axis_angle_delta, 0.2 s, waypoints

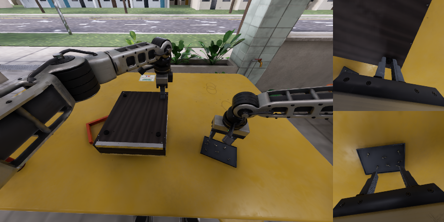R 372 -228 64, 6 -2 -100, 31 95 0, 61. L 566 18 154, 0 0 -100, 100 0 0, 16. Base. Head 0 45. Camera 121 0 486, 71 0 -71, 0 -100 0

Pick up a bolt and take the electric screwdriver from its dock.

right position: 0.2 0.1 -0.3; rotation: 0.01 0.00 1.00 8.9; gripper: 5.9
left position: 0.0 0.0 0.1; gripper: 1.3
base: 0.0 0.0 0.0
head: 0.1 0.0
